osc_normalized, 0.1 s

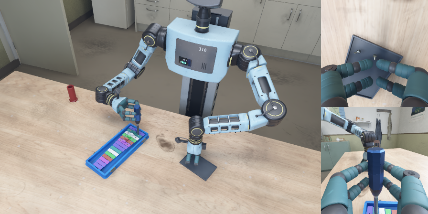R 398 -164 168, 17 99 -4, 99 -17 -1, 20, tips 19 -17 128, 19 19 130, -19 20 130, -19 -17 129. L 409 142 8, -1 7 -100, -99 -13 0, 4, tips 19 10 109, 19 -10 109, -19 -10 109, -19 10 109. Base. Camera 1144 276 987, -68 -29 -67, -42 91 3

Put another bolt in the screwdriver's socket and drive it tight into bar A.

[0.000, -0.004, -0.004, 0.000, 0.000, 0.000, 0.90, 0.000, 0.000, 0.000, 0.000, 0.000, 0.000, 0.000, 0.000, 0.000, 0.000, 0.000, 0.000, 0.000, 0.000, 0.000, 0.000, 0.000, 0.000, 0.91, 0.000, 0.000, 0.000, 0.000, 0.000, 0.000, 0.000, 0.000, 0.000, 0.000, 0.000, 0.000, 0.000, 0.000, 0.000]
